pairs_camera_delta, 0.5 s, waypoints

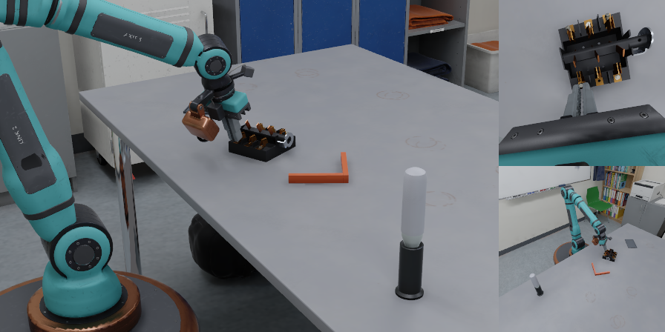R -35 -75 1977, 24 75 62, 79 23 -57, 6. Base. Camera 764, -3 -92 -40

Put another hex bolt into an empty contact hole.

position x=+1 y=+3 z=+2 rotation rx=+0.1 ry=+0.2 rz=+0.3 grip=-2 | base forward=+0 left=+0 turn_left=+0.0
